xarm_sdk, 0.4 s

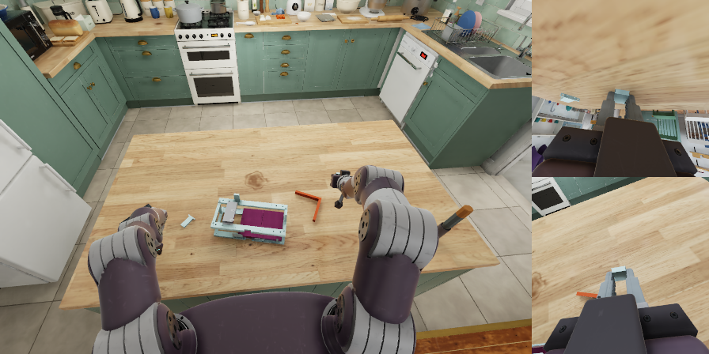R 631 -379 172, 75 -16 -64, -21 -98 0, 22. L 375 448 19, -51 39 -77, -60 -80 0, 22. Base. Camera 21 -7 937, 64 -6 -76, -9 -100 0
right.set_servo_cartesian([631.3, -379.3, 171.6, -179.6, -50.0, -12.7])
right.set_gripper_position(202)
left.set_servo_cartesian([374.8, 448.1, 18.6, -179.7, 39.7, -36.8])
left.set_gripper_position(202)
base.move(0.0, 0.0, 0.0)

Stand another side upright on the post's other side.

right.set_servo_cartesian([631.1, -379.4, 171.7, -179.5, -49.9, -12.8])
right.set_gripper_position(179)
left.set_servo_cartesian([375.7, 447.3, 35.9, -181.0, 40.2, -40.3])
left.set_gripper_position(175)
base.move(0.0, 0.2, 0.0)
